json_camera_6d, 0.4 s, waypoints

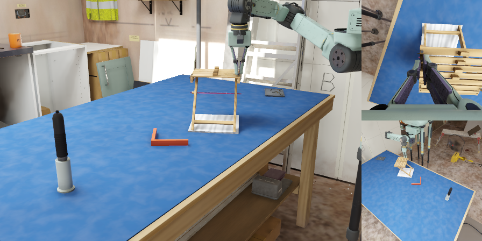R 225 -198 1541, 3 94 34, -99 0 11, 5. Base. Camera 529, -1 -95 -32
{"arm": {"position": [0.225, -0.198, 1.541], "rotation": [-0.102, 0.343, -0.934, -0.994, -0.002, 0.107], "gripper": 0.005}, "base": [0.000, 0.000, 0.000]}

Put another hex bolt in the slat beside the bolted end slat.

{"arm": {"position": [0.229, -0.196, 1.540], "rotation": [-0.608, 0.284, -0.741, -0.792, -0.165, 0.587], "gripper": 0.000}, "base": [0.000, 0.000, 0.000]}
